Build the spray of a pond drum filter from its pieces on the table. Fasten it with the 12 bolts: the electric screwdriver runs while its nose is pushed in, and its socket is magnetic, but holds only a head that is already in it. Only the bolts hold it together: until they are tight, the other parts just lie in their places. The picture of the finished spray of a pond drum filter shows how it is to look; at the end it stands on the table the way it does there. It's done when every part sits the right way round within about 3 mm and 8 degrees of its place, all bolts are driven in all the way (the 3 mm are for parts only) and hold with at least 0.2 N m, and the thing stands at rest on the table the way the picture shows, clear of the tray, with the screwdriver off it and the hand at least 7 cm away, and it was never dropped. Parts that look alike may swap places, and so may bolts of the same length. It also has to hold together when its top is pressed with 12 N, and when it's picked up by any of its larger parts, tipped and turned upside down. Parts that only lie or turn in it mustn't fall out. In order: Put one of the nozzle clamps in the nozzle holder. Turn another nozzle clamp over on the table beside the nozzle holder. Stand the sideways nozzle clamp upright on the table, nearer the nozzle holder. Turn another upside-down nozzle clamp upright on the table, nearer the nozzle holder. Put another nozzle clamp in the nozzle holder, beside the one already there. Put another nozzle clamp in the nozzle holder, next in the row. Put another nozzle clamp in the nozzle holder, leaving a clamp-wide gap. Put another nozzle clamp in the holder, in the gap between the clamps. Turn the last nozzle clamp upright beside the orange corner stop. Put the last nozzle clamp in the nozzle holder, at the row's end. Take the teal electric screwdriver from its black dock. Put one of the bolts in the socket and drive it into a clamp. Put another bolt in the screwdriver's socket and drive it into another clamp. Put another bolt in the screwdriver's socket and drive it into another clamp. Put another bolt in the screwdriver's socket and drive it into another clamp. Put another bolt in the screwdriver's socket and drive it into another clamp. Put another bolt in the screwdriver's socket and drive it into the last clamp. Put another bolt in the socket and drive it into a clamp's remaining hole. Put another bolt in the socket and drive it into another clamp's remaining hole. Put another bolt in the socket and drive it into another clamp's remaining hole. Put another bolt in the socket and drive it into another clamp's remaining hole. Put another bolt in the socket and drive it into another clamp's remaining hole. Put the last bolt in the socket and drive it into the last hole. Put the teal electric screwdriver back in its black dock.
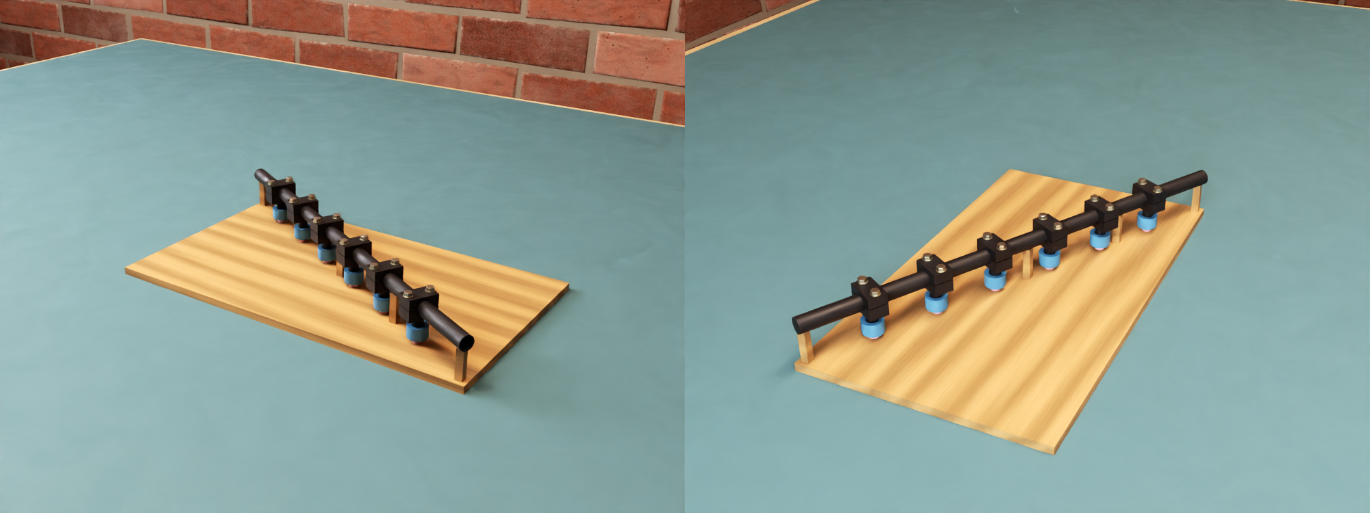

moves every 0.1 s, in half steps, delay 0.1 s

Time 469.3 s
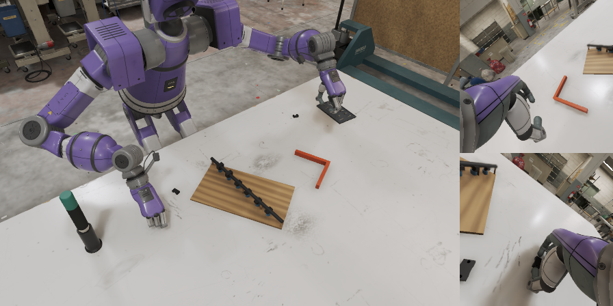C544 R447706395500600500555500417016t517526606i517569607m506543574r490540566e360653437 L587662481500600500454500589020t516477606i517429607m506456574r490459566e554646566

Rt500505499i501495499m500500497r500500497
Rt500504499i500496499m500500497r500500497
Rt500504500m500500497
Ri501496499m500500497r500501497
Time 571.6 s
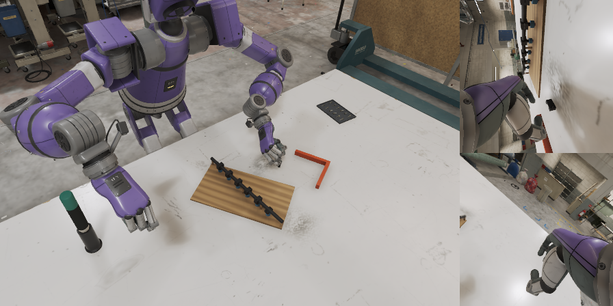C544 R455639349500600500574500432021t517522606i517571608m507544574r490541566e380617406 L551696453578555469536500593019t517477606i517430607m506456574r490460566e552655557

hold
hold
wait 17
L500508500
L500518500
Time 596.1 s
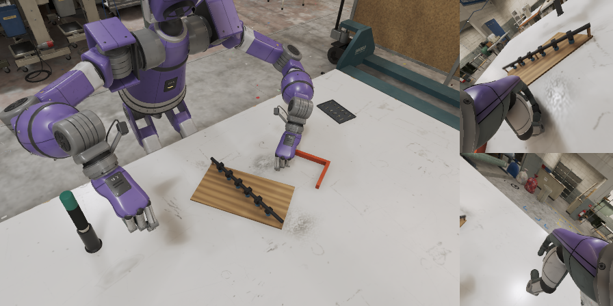C544 R455639349500600500574500432021t517522606i517571608m507544574r490541566e380617406 L549705454500600500541500591009t517470606i518436607m506455563r490457556e559648548

L493476477500504500500
L489474457501510502500
L484476440500514500500
L479482425500518500500
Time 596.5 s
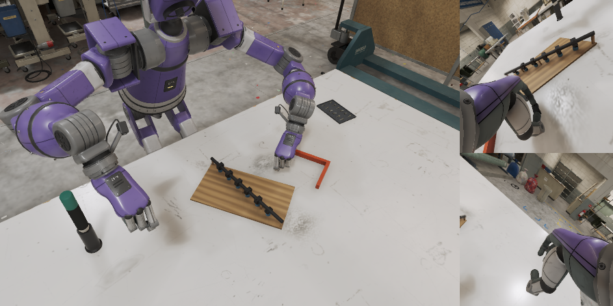C544 R455639349500600500574500432021t517522606i517571608m507544574r490541566e380617406 L547700447500600500545500589009t517470606i518436607m506455563r490457556e560648543

L474486414500520500500
L472488410500522500500
L473488412500522500500
L476488413499520498500
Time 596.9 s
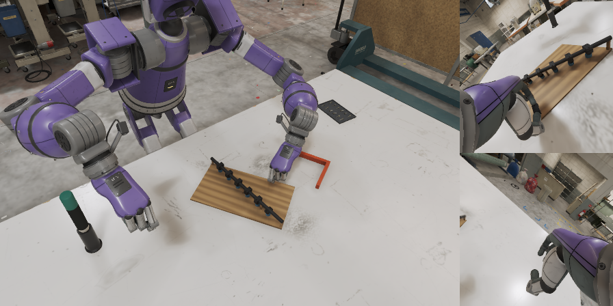C544 R455639349500600500574500432021t517522606i517571608m507544574r490541566e380617406 L542697430500600500558500581009t517470606i518436607m506455563r490457556e558651523

L474488410499522498500
L477490411500522500500
L478490415498520501500
L478490423498518499500
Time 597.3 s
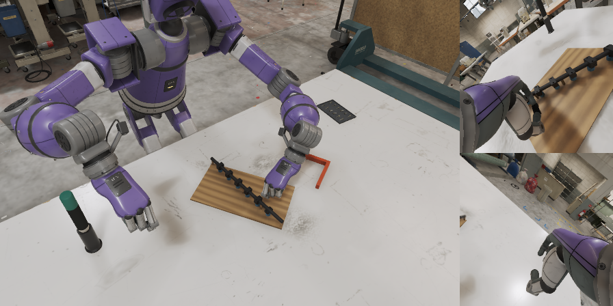C544 R455639349500600500574500432021t517522606i517571608m507544574r490541566e380617406 L537695411499600501571500571009t517470606i518436607m506455563r490457556e551649501

L482490434499514498500i501506497
L488492454499510498500
L494496473499506498500
L496498489
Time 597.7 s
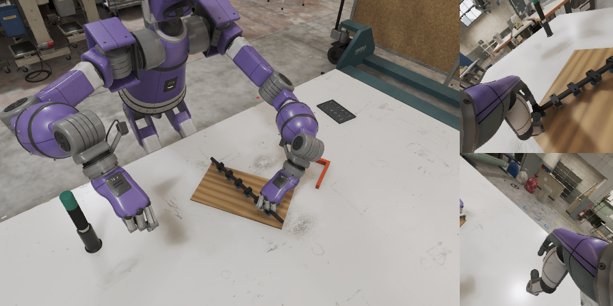C544 R454639349500600500574500432021t517522606i517571608m507544574r490541566e380617406 L533693399500600500577500564009t517470606i518436607m506455563r490457556e542643484

L499498496
hold
hold
hold
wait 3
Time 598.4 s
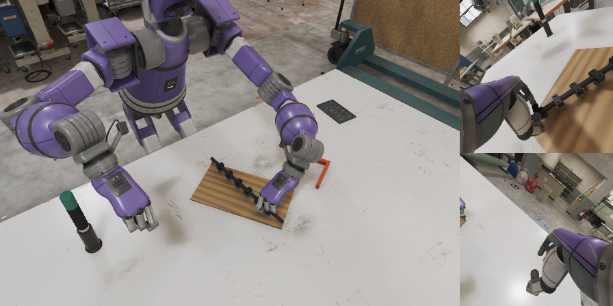C544 R455639349500600500574500432021t517522606i517571608m507544574r490541566e380617406 L533693398501600500577500563009t517470606i518436607m506455563r490457556e540642482

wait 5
L500502500
L500506500
L500510500
L499514498500502500500
L499512498
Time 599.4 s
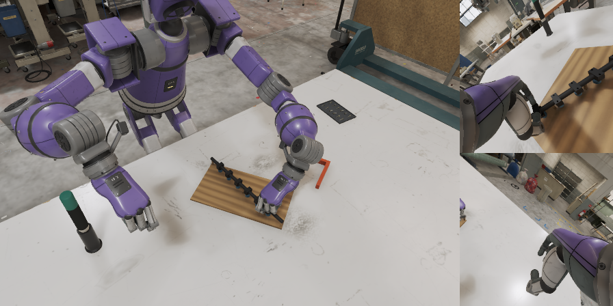C544 R455639349500600500574500432021t517522606i517571608m507544574r490541566e380617406 L533695398501600500577499563009t517470606i518436607m506455563r490457556e540643482

L498508501
L498504501
L500502500
hold
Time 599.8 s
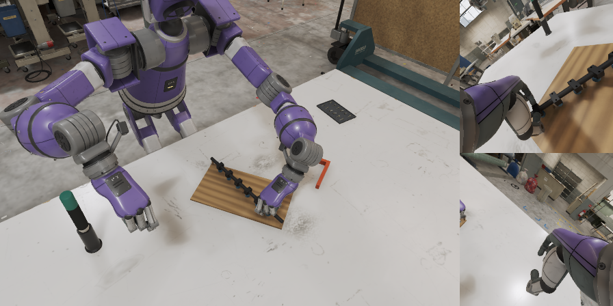C544 R455639349500600500574500432021t517522606i517571608m507544574r490541566e380617406 L533696398501600500578500563009t517470606i518436607m506455563r490457556e539643482

hold
hold
hold
hold
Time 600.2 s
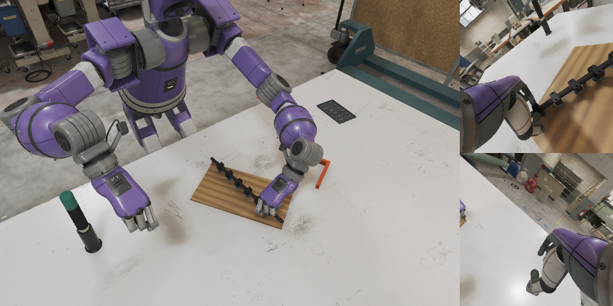C544 R455639349500600500574500432021t517522606i517571608m507544574r490541566e380617406 L533696398501600500578500563009t517470606i518436607m506455563r490457556e539643482

L500502500
hold
L500502500
L500502500
hold
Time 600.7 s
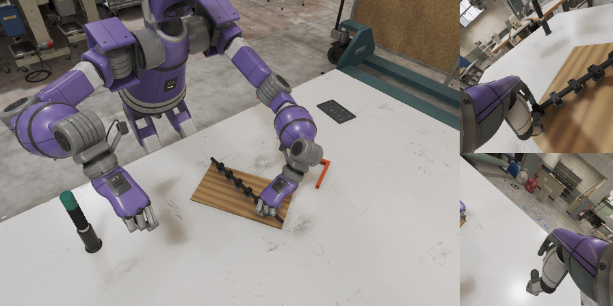C544 R455639349500600500574500432021t517522606i517571608m507544574r490541566e380617406 L533697398501600500578500563009t517470606i518436607m506455563r490457556e539643482

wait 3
Lt500496499i501504499
Lt500499500i500501500
Lt500501500i500499500
Lt500502500i500498500
Lt500503500i500498500
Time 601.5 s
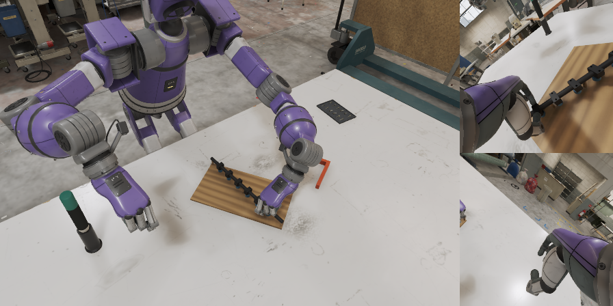C544 R455639349500600500574500432021t517522606i517571608m507544574r490541566e380617406 L533697398501600500578500563010t517470606i518436608m506455563r490457556e539643482

Lt500503501i500497500
Lt499506501i499495500m500501503r500501502
Lt499505500m500501507r500501505
Lt500503499i499497500m500502507r500501506
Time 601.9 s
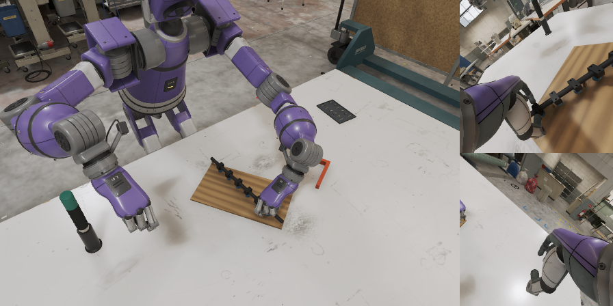C544 R455639349500600500574500432021t517522606i517571608m507544574r490541566e380617406 L533697398501600500578499563016t517475607i517432608m506455563r490458556e539643482

Lm500500506r500501506
Lm500500505r500501505
Lr500501504
hold
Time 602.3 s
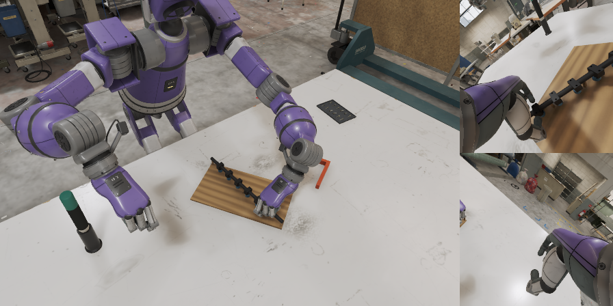C544 R455639349500600500574500432021t517522606i517571608m507544574r490541566e380617406 L533697398501600500578499563020t517478606i517429608m506457572r490459564e539643482

Lm500500501
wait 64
L500494500
L498486501
L495476506
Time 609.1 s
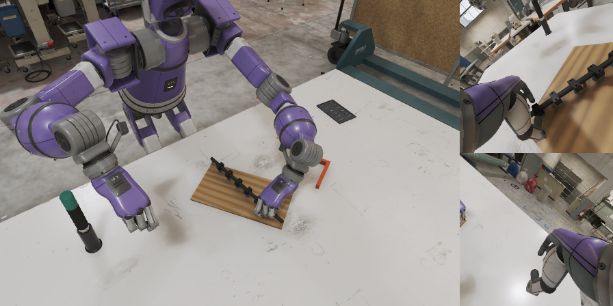C544 R455639349500600500574500432021t517522606i517571608m507544574r490541566e380617406 L533696398501600500578500563020t517478606i517429608m506457574r490460566e539643482

L493468511
L484464524
L475464535
L465468548501500502500
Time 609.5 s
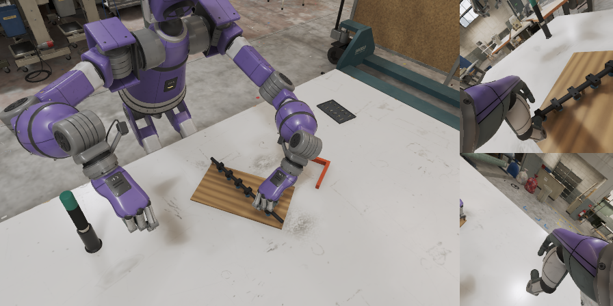C544 R455639349500600500574500432021t517522606i517571608m507544574r490541566e380617406 L531690400501600500578499563020t517478606i517429608m506457574r490460566e543643485

L459472557
L459476557
L464482547
L473488533
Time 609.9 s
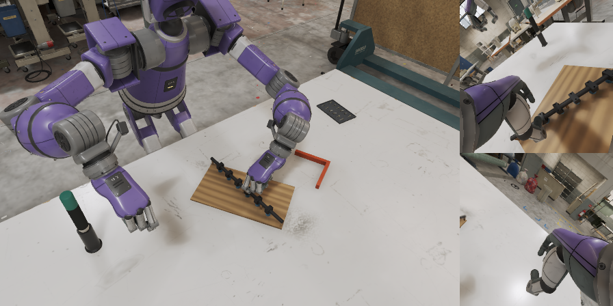C544 R455639349500600500574500432021t517522606i517571608m507544574r490541566e380617406 L523684411501600499578500563020t517478606i517429608m506457574r490460566e549647496

L484492522
hold
L499500502
hold
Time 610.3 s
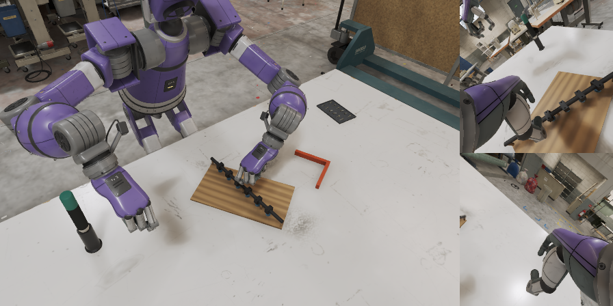C544 R455639349500600500574500432021t517522606i517571608m507544574r490541566e380617406 L519682416500600500578500563020t517478606i517429608m506457574r490460566e551648500

hold
hold
B498501500
B490503500
B477507500
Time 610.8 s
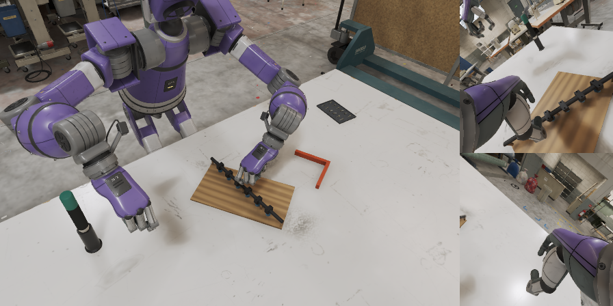C544 R454640350500600500574500432021t517522606i517571608m507544574r490541566e380617407 L519682417500600500578500563020t517478606i517429608m506457574r490460566e551648500

B463511500
B452514500
B444517500
B441518500
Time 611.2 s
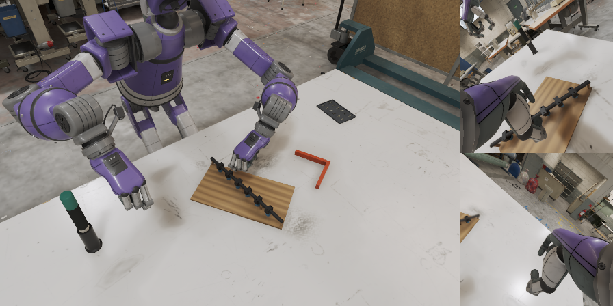C544 R448640366500600500574500432021t517522606i517571608m507544574r490541566e375617420 L513682433500600500578500563020t517478606i517429608m506457574r490460566e546648513

B441519500
B443518501
B449516501
B460512500
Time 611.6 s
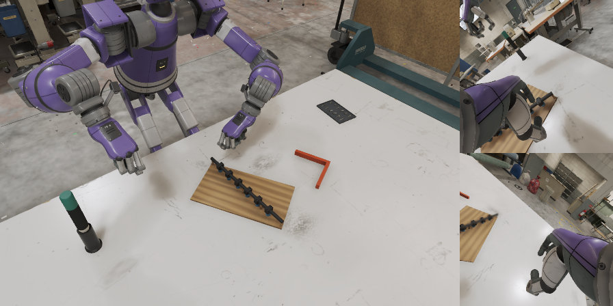C544 R440639391500600500574500433021t517522606i517571608m507544574r490541566e366617444 L504682458500600500578500563020t517478606i517429608m506457574r490460566e537648538

B472508500
B486504500
hold
hold
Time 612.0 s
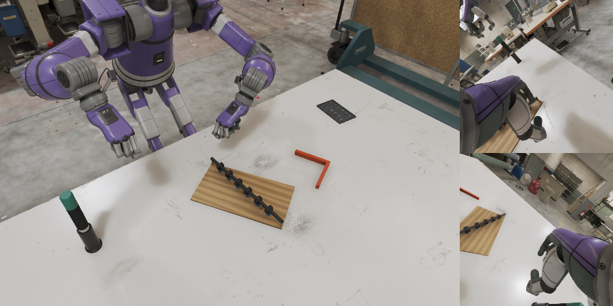C544 R436639401500600499574500433021t517522606i517571608m507544574r490541566e361617457 L500682468500600500578500563020t517478606i517429608m506457574r490460566e532648551

hold
hold
hold
hold
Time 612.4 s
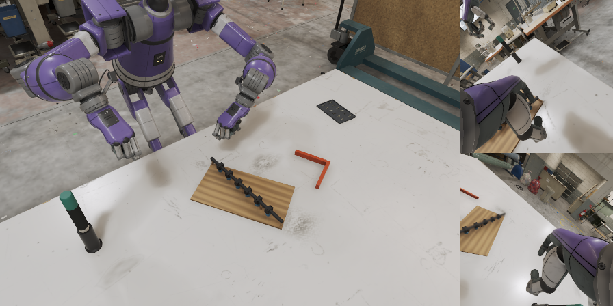C544 R436639400500600500574500433021t517522606i517571608m507544574r490541566e361617457 L500682467500600500578500563020t517478606i517429608m506457574r490460566e532648550

hold
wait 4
Rt500499503i500502504m499500503r500499501
Rt501492511i500511513m499502517r500498510
Rt502480517i501524517m498520540r499507535
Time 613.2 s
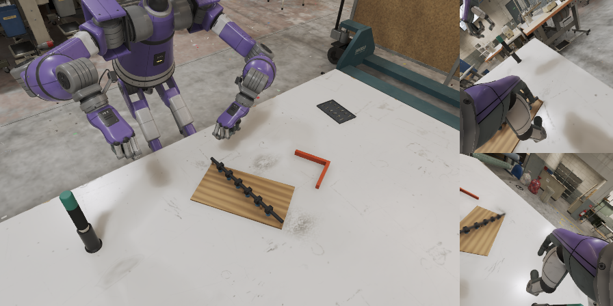C544 R436639400500600500574500433023t517521608i517573611m506544576r490540567e361617457 L500682467500600500578500563020t517478606i517429608m506457574r490460566e532648551

Rt499471513i503526511m498544544r498533552
Rt498476506i505520503m499553531r498560542
Rm500542510r499553519
Rt499495499i502504499m500522501r500533502
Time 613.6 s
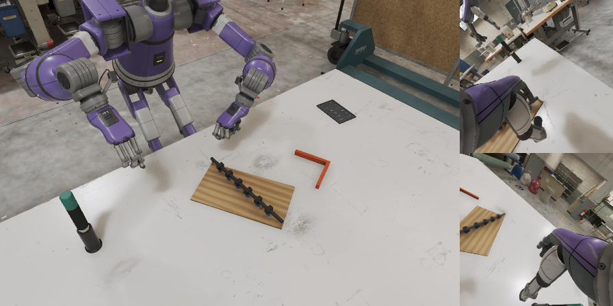C544 R436639400500600500574500433092t516491624i520604625m504592626r488584623e361617457 L500682467500600500578500563020t517478606i517429608m506457574r490460566e532648551

Rm500509499r500514498
Rr500507499
hold
hold
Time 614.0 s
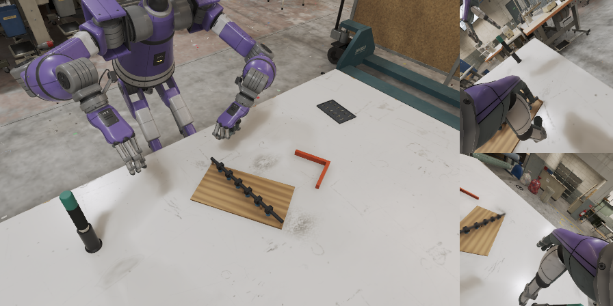C544 R436639400500600500574500433096t515488623i521606624m504606625r488607622e361617457 L500682467500600500578500563020t517478606i517429608m506457574r490460566e532648551

hold
R498504499497500503500
R497508497492502509500
R494514495486502515500
R492520494481502520500
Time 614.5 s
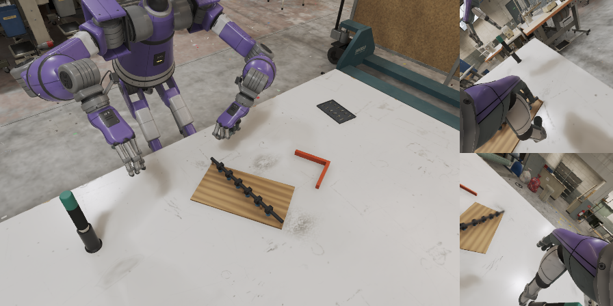C544 R435641399496600496573500432096t515488623i521606624m504606625r488607622e361617457 L500682467500600500578500563020t517478606i517429608m506457574r490460566e532648551

R489524493479502525500
R491528492475504529500
R491530492473504529500
R489530491473504529500
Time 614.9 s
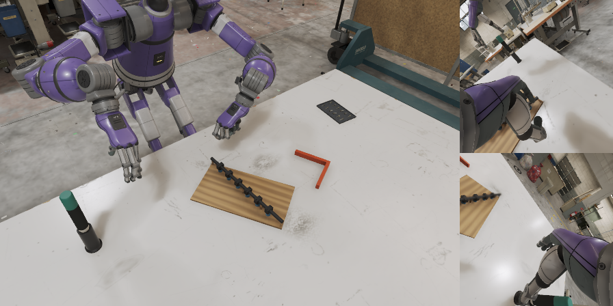C544 R433646397477595480571503430096t515488623i521606624m504606625r488607622e362618457 L500682467500600500578500563020t517478606i517429608m506457574r490460566e532648551

R491528490475502527500
R491528490475502527500
R491528490475504527500
R489530491475504529500
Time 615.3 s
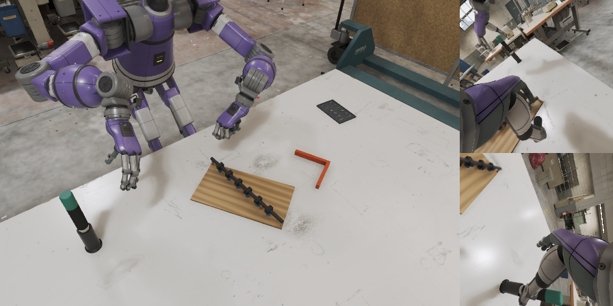C544 R430651394458583464569503428096t515488623i521606624m504606625r488607622e363620456 L500682467500600500578500563020t517478606i517429608m506457574r490460566e532648551

R489532491475504529500
R489532491475504529500
R489530491475502527500e515512495
R488530489475502527500
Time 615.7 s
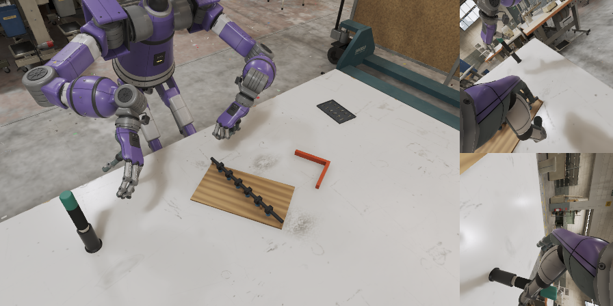C544 R426657392442565452566504425096t515488623i521606624m504606625r488607622e367624455 L500682467500600500578500563020t517478606i517429608m506457574r490460566e532648551

R488530489475504529500
R488534489473504529500
R488534489473504529500
R488532489475504529500
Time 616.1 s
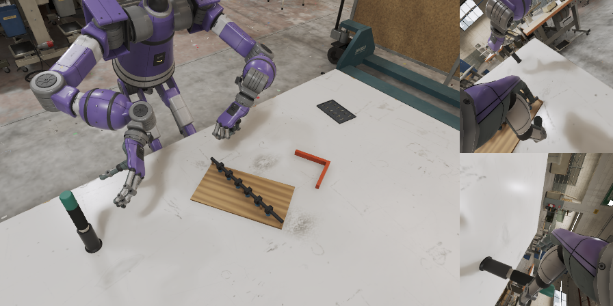C544 R424663389429542443564503423096t515488623i521606624m504606625r488607622e370628455 L500682467500600500578500563020t517478606i517429608m506457574r490460566e532649551

R486534490475504529500
R486532488475502527500
R483530484477502526500
R477526480480502523500
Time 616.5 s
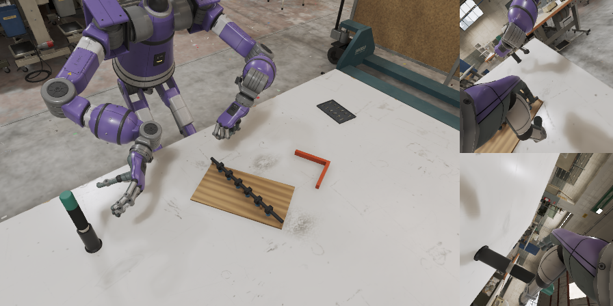C544 R420668387422516439562501421096t515488623i521606624m504606625r488607622e375634455 L500682467500600500578500563020t517478606i517429608m506457574r490460566e532649551

R470520476484502517500e505508503
R465514473489500512500
R470506476494500506500
R476504484
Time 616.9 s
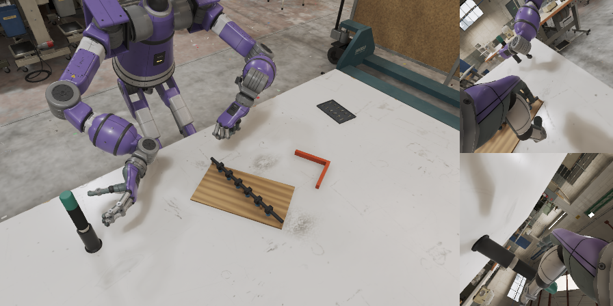C544 R414671381420500439561500420096t515488623i521606624m504606625r488607622e376636455 L500682467500600500578500563020t517478606i517429608m506457574r490460566e532648551

R489500491
R495500497
hold
hold
hold
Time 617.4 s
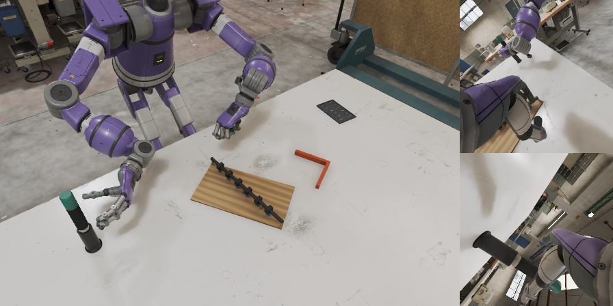C544 R412672380420499439561500420096t515488623i521606624m504606625r488607622e375636455 L500682467500600500578500563020t517478606i517429608m506457574r490460566e532648551

hold
R497500497
R491500492
R480500483
R467500473
R455500463
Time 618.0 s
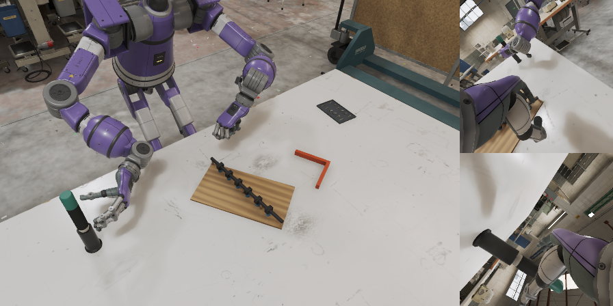C544 R409672378420499440560500420096t515488623i521606624m504606625r488607622e374636456 L500682467500600500578500563020t517478606i517429608m506457574r490460566e532648551

R447500458
R450500459
R455500462e487488500
R463502469
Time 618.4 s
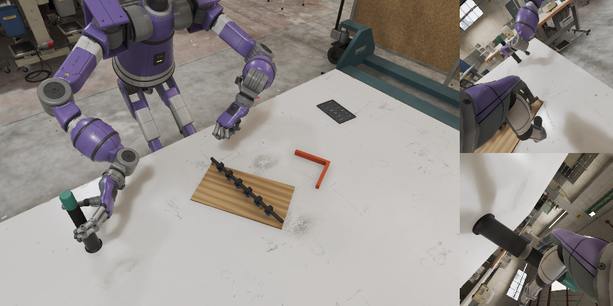C544 R399672370420499440560500420096t515488623i521606624m504606625r488607622e370635457 L500682467500600500578500563020t517478606i517429608m506457574r490460566e532648551

R472500477
R481500485
R486498490
R492500494
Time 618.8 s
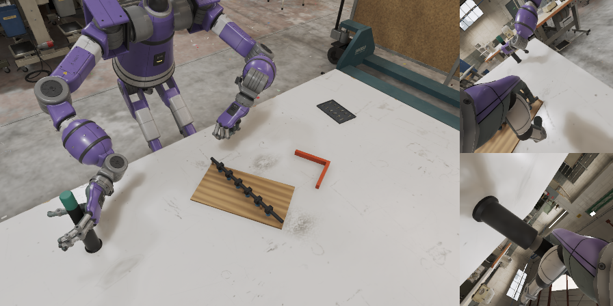C544 R393672365420499440560500420096t515488623i521606624m504606625r488607622e369633457 L500682467500600500578500563020t517478606i517429608m506457574r490460566e532649551

hold
hold
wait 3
Rt501504501i500488503m500497500
Rt508522504i500456498m500477498r500487502
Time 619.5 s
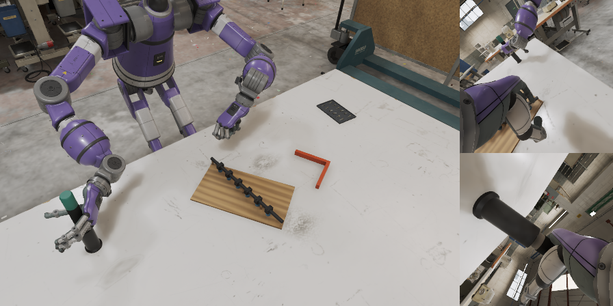C544 R392672364420499440560500420096t515488623i521606624m504606625r488607622e368633457 L500682467500600500578500563020t517478606i517429608m506457574r490460566e532649551

Rt514549498i499436472m501441475r501449490
Rt516565483i499452441m501442452r502433461
Rt509553476i499482448m501465445r502452438
Rt504526483i500502472m500490469r502483450
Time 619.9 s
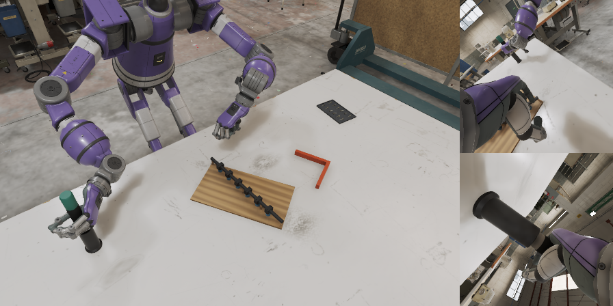C544 R392672364420499440560500420000t529536622i520539594m505549600r489554609e368633457 L500682467500600500578500563020t517478606i517429608m506457574r490460566e532649551

Rt502511490i500504489m500499489
Rt501505494i501504491m500500494r500502490
Ri501505491m500500493r500504492
Rt500503498i501505490m500501492r500505491
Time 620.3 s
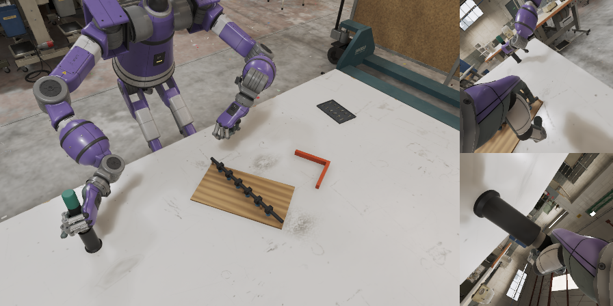C544 R391672364420499439561500420000t534562604i520538571m505539573r490534566e368633457 L500682467500600500578500563020t517478606i517429608m506457574r490460566e532649551

Rt500503499i500506490m500501491
Rt500502499i500507489m500501490r499505490
Rt500502499i501507489m501502489r499506490
Ri501508488r499507489
